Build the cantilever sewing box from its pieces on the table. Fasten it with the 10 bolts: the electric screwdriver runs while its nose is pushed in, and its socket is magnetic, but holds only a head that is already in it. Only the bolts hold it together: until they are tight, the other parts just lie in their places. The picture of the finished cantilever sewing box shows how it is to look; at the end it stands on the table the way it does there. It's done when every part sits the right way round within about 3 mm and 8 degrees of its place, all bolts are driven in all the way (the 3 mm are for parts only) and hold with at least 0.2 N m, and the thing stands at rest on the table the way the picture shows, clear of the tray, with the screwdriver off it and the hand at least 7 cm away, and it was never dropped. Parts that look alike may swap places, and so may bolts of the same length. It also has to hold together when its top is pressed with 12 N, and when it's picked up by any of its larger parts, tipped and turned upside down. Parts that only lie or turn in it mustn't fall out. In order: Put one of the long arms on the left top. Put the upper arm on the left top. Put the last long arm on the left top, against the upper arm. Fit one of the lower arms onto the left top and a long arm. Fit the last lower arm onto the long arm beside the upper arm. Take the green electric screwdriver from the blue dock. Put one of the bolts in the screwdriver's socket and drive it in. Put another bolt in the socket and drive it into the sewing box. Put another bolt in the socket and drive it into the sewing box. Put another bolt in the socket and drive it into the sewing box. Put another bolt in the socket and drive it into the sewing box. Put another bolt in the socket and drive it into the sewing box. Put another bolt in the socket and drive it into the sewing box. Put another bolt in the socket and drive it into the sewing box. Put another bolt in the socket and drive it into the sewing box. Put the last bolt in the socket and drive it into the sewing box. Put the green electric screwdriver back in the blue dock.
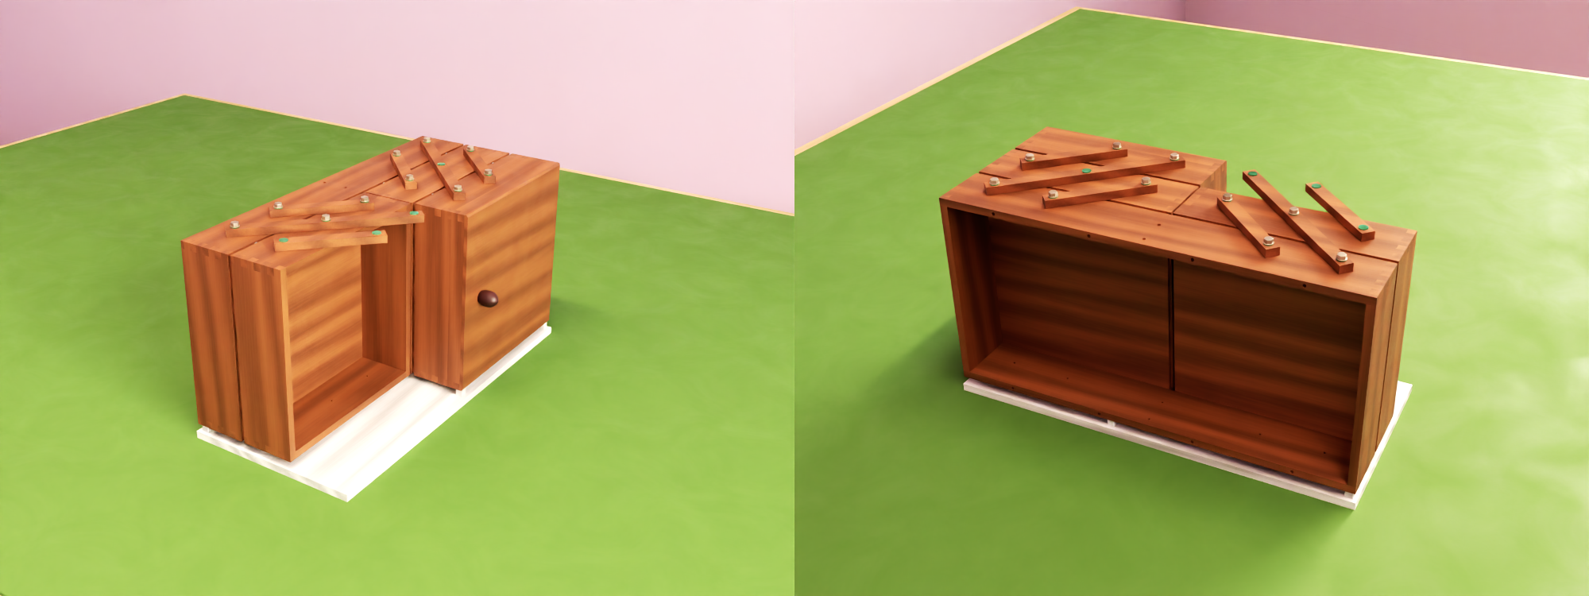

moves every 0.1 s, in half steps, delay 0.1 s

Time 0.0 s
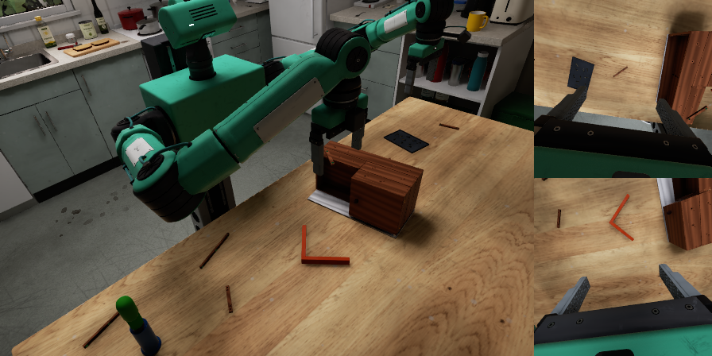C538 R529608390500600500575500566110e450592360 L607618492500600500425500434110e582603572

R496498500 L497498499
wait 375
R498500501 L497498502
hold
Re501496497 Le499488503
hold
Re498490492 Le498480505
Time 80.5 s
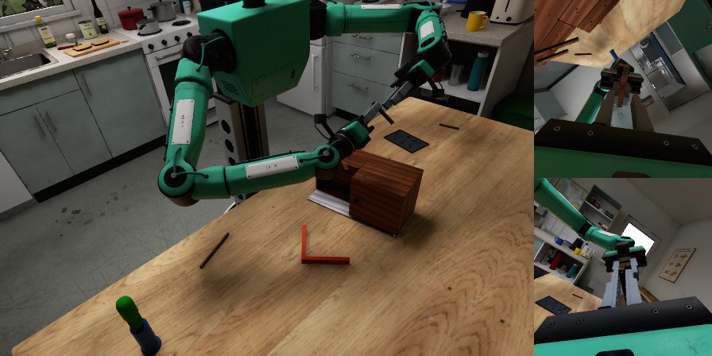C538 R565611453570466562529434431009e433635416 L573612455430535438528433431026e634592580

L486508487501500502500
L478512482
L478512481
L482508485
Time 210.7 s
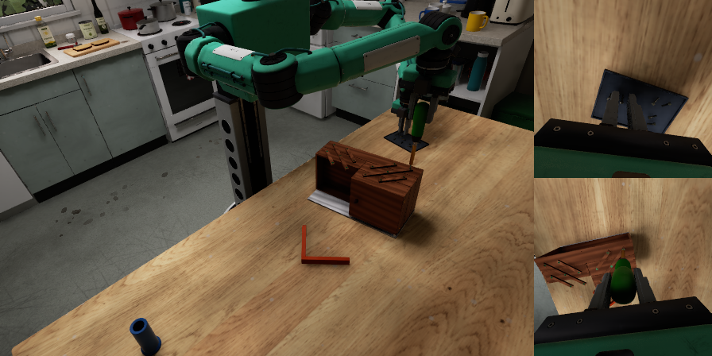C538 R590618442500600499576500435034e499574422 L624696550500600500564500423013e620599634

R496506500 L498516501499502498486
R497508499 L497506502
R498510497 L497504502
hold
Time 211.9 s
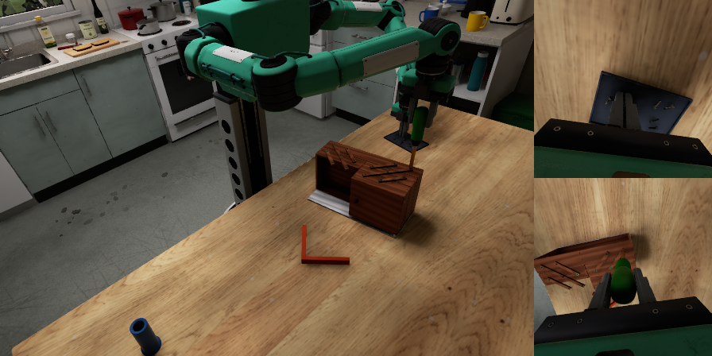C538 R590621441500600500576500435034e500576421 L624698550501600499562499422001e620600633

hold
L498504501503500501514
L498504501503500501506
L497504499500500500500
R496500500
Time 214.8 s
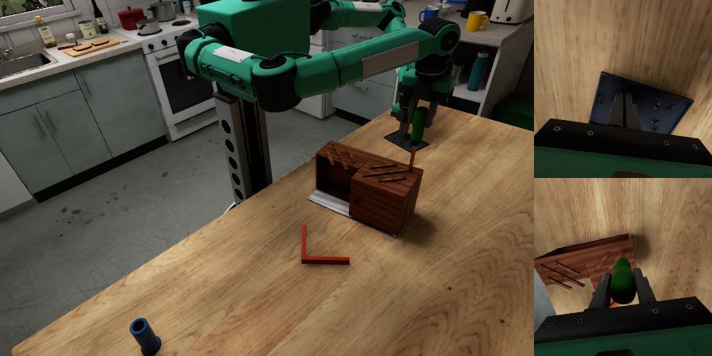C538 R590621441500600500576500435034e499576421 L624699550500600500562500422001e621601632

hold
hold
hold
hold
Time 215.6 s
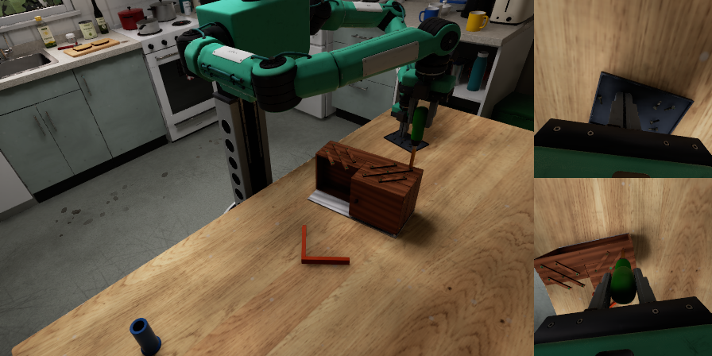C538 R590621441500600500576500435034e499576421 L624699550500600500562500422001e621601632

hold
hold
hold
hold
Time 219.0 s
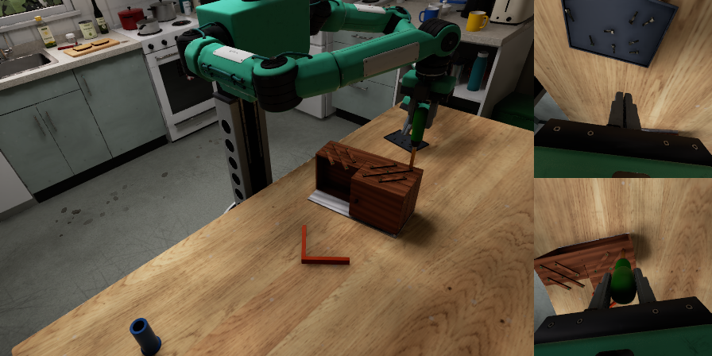C538 R590622442500600499576500435034e500576421 L614680522461590479555505417001e624605623

R498508501 L474464425483506530500
L474460425481506531500
L475462427481506531500
R497506499 L476462426481506531500
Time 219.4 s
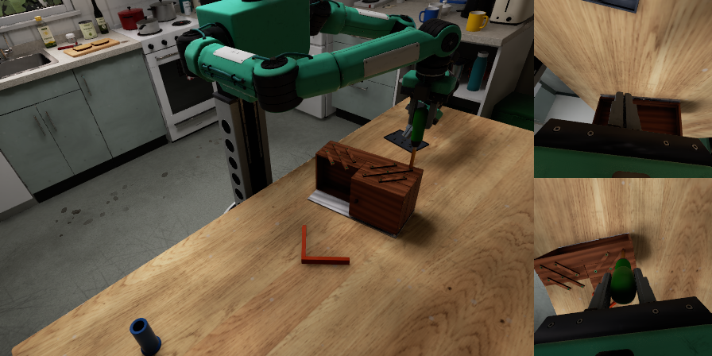C538 R590622442500600499576500435034e500577422 L609672506440575471550506413001e626611612

L476464429481506531500
L477464430483506530500
L476464429483506530500
L473462428481506531500
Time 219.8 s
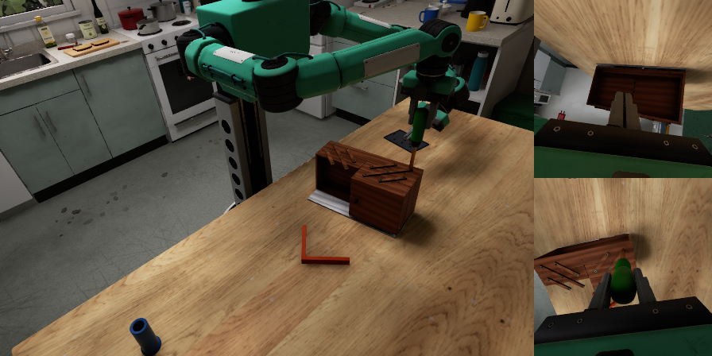C538 R590622442500600500576500435034e500577422 L604665490423554465544505410001e626619599

L474462430481506531500e489536428
L477462430482504529500
R497506502 L480466436484504528500
L481470446486504524500
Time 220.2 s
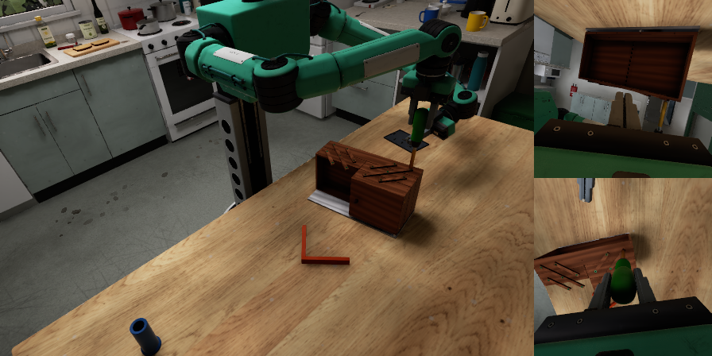C538 R590622441500600500576500435034e500577422 L599657475412530463539502408001e624627585

L486478462491504517500
R498508501 L492486477494502510500
hold
hold
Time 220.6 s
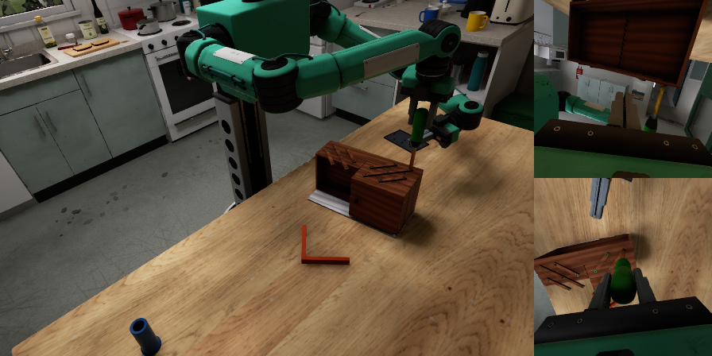C538 R590622442500600500576500435034e500577422 L597652466408515464536500407001e621632575

hold
hold
hold
R498508501 L497498499
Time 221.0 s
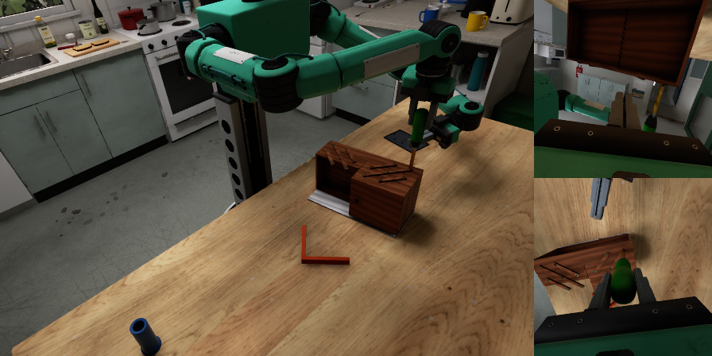C538 R590622442500600499576500435034e500577422 L597652466408514464536500407001e620632575

R497508502
R497506502
hold
hold
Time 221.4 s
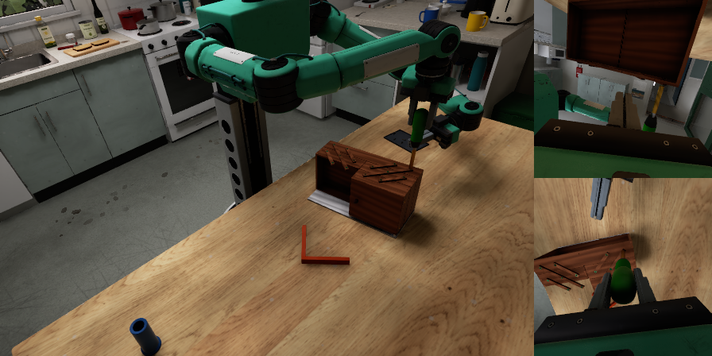C538 R590622442500600499576500435034e500577422 L597652466408514464536500407001e620632574

R497508499
hold
hold
hold
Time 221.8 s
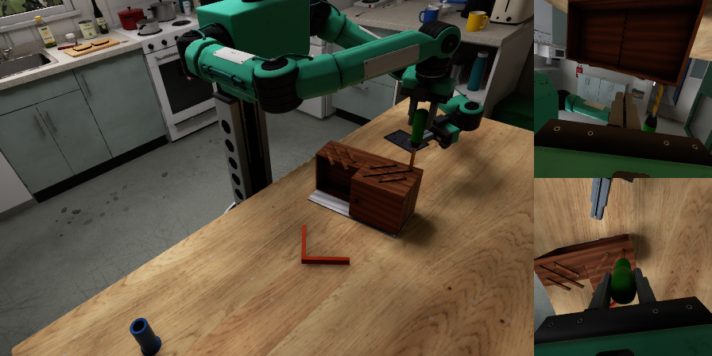C538 R590623442500600499576500435034e500577422 L597652466408514464536500407001e620632574

hold
R497506502
hold
R497506499
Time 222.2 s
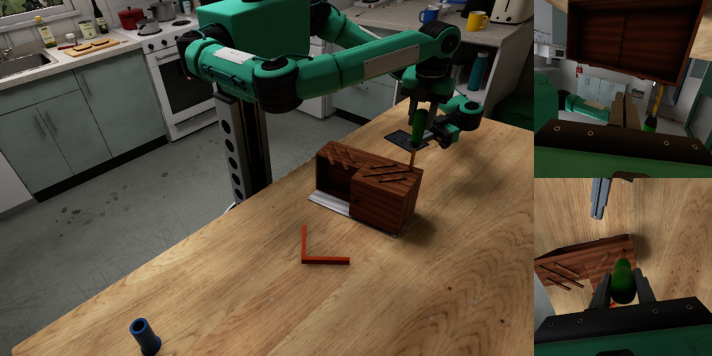C538 R590623442500600499576500435034e500577422 L597652466408514464536500407001e620632575

hold
hold
R498508501
hold
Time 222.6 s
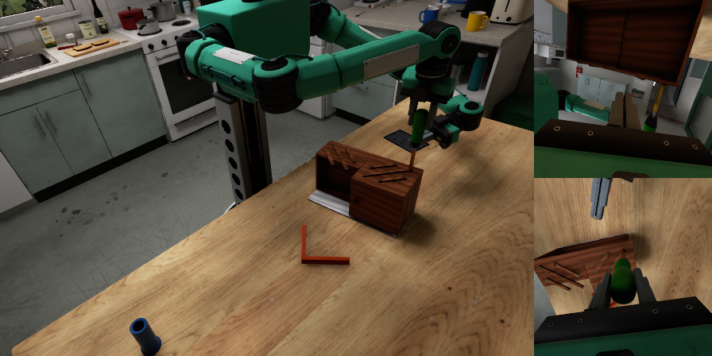C538 R590623442500600500576500435034e500577422 L597652466408514464536500407001e620632575

hold
R497506499
hold
hold
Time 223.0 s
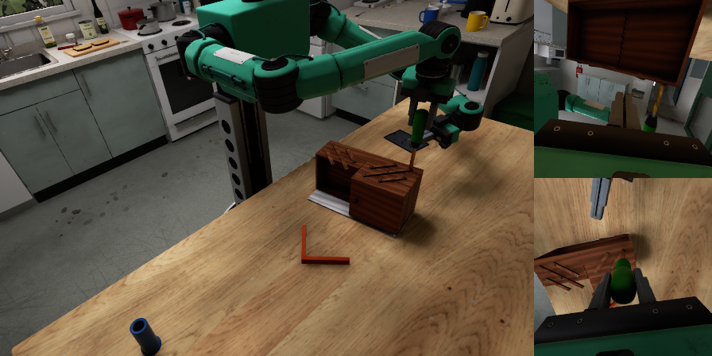C538 R590623442500600500576500435034e500577422 L597652466408514464536500407001e620632574

hold
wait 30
R497478502
R493434504
R494412510500496500500
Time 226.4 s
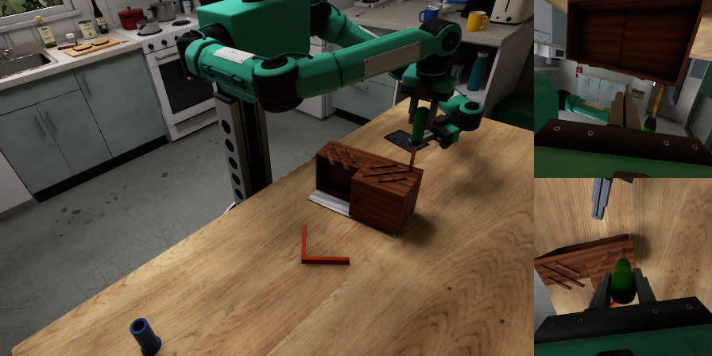C538 R590620442500600500576500435034e500576422 L597652466408514464536500407001e620632575

R497420515500488500500
R503448521500476500500
R507474524500468500500
R509490527500464500500
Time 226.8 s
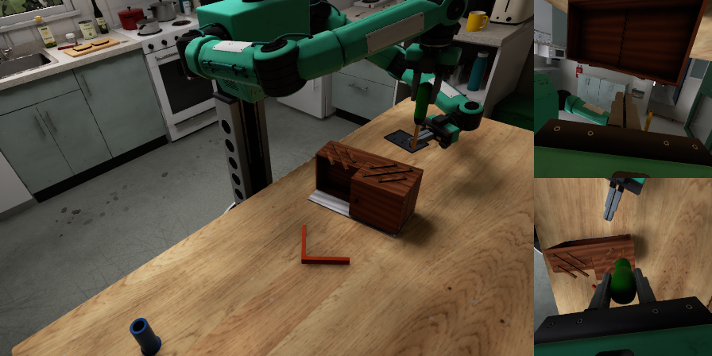C538 R591606445500600500583500445034e501569424 L597652466408514464536500407001e621632575

R507498528500464500500
R509498532499464498500 L496498500
R510498534501464497500
R508500535502464499500
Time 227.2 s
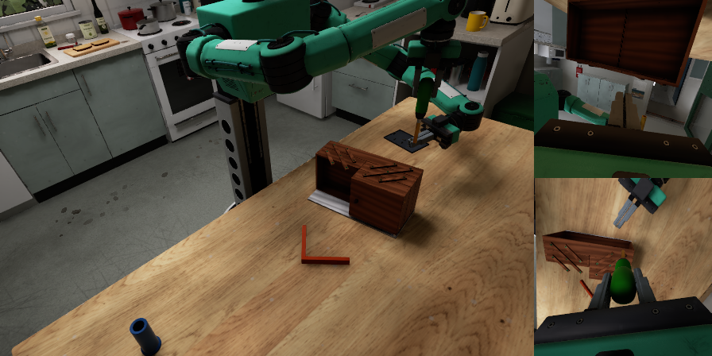C538 R594605451500600499595500469034e505568427 L597652466408514464536500407001e620632575

R506502531500464500500
R505500529500464500500
R504498532500464500500
R505498534500464500500
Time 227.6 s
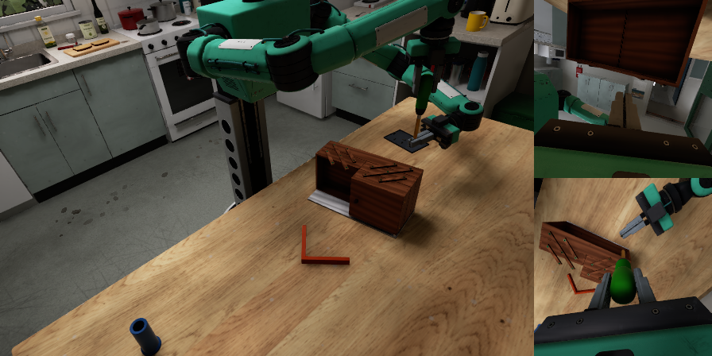C538 R596606458500600500600500496034e508568429 L597652466408514464536500407001e620632575

R506498531500466500500
R505498525500472500500
R502496520500478500500
R500494512500488500500
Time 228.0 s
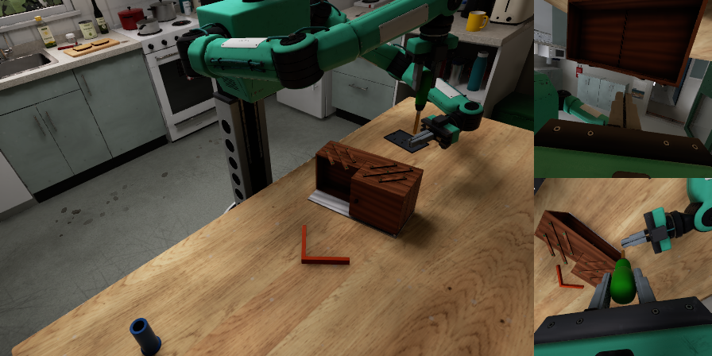C538 R598607464500600500598500519034e511569432 L597652466408514464536500407001e620632575

hold
hold
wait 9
R497502502
R494510506
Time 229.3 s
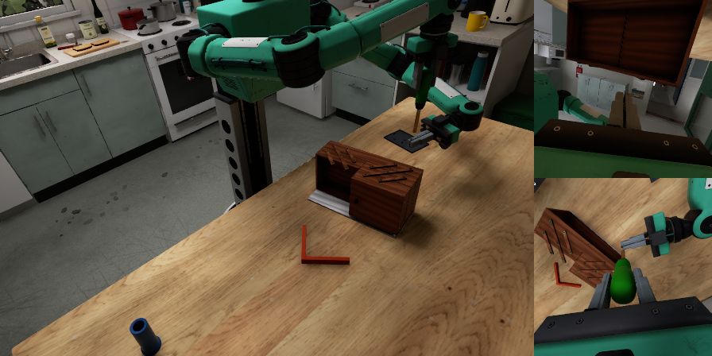C538 R598606465500600500597500522034e512568433 L597652466408514464536500407001e620632575

R493518508
R493524508
R495522507
R495516503
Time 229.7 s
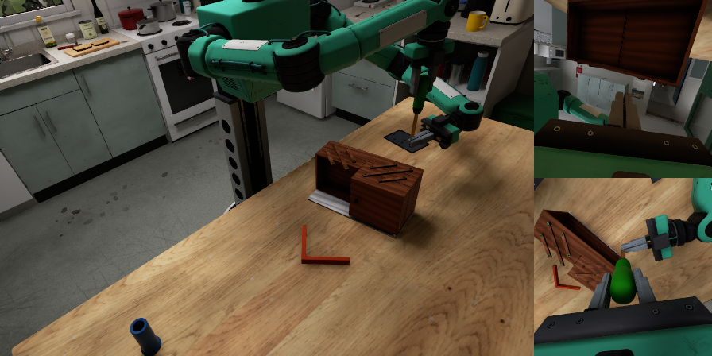C538 R598611467500600500597500522034e512571433 L597652466408514464536500407001e620632575

R496510500
R496506500
R496506500
R496506500 L498492501498500501500
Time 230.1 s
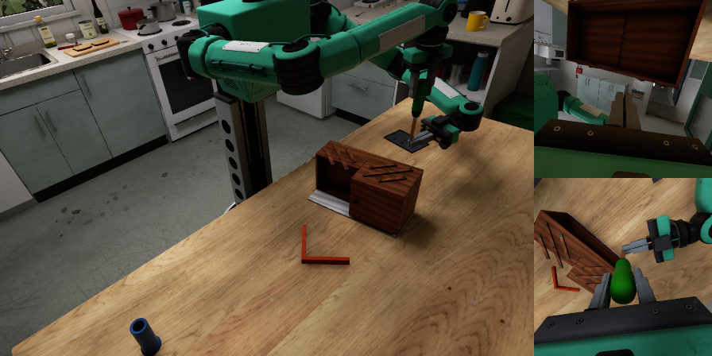C538 R597613467500600500597500522034e512572432 L597653466408515464536500407001e620632575

R496506500
R497508499
hold
R495508498
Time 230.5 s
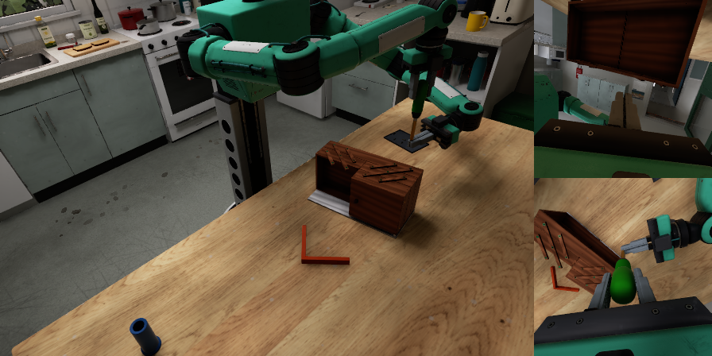C538 R598614467500600499597500522034e512573432 L597653466408515464536500407001e620632575

hold
R495506498
R496502500 L496494500
R497498499
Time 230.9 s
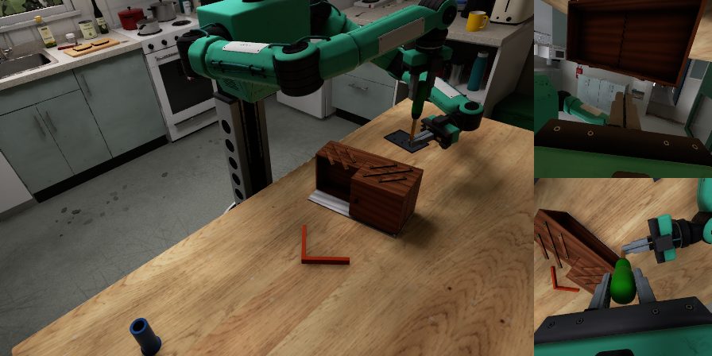C538 R597615467500600500597500523034e512573432 L597653466408515464536500407001e621632575

R498494501
R497494499
R496494500
hold
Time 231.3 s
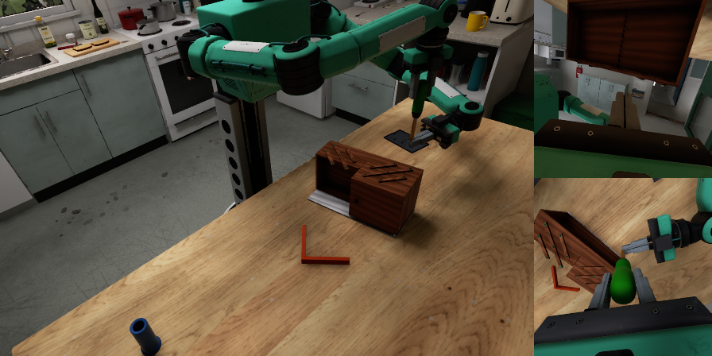C538 R598614467499600500597501522034e512572432 L597652466408514464536500407001e620632575

hold
hold
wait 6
L496498500500500500514
L496498500500500500511
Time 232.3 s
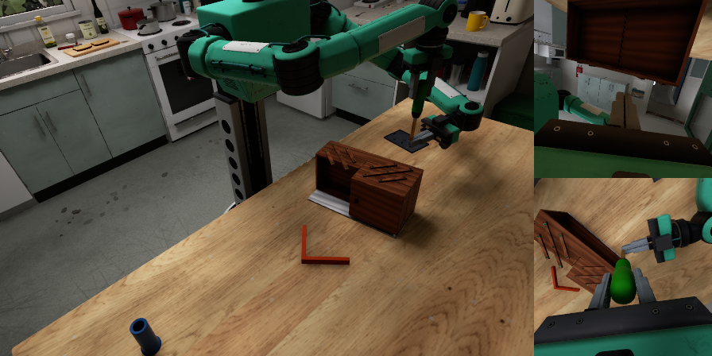C538 R597614467500600500597500522034e512572432 L597652466408514464536500407000e620632575

hold
L498498501
R497492502 L501498502
R497484502 L508496507
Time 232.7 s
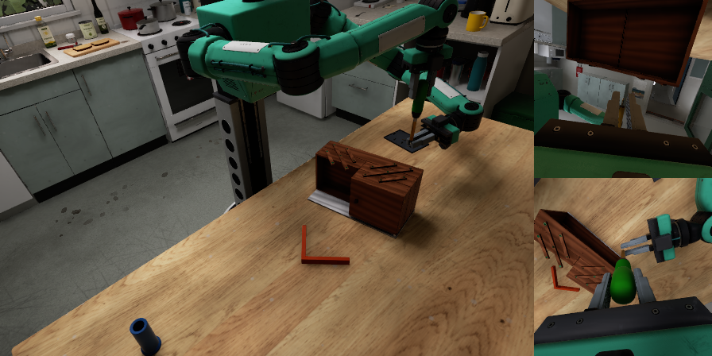C538 R597614466500600500597500522034e512572432 L597652466408514464536500407011e620632575

R496476500 L519498517502498496500
R495468503 L529506532507496489500
R491466500 L529514548512494481500
R482472492 L518520561518492476500e519464563
